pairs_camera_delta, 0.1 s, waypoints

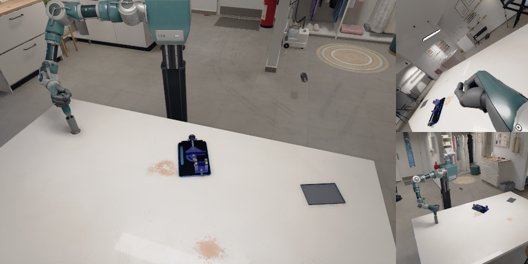R -568 -150 1174, 97 26 -4, -21 68 -70, 0, tips 35 65 102, 21 42 64, 6 37 68, -9 30 67, -20 28 67. Base. Camera 886, 0 -75 -66

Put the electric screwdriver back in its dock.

position x=+0 y=-1 z=+0 rotation rx=-0.3 ry=-0.3 rz=+0.3 thumb thumb_x=-1 thumb_y=+1 thumb_z=-1 index index_x=+0 index_y=+0 index_z=+0 middle middle_x=+0 middle_y=+5 middle_z=-13 ring ring_x=-1 ring_y=+13 ring_z=-16 little little_x=-2 little_y=+10 little_z=-20 | base forward=+0 left=+0 turn_left=+0.0
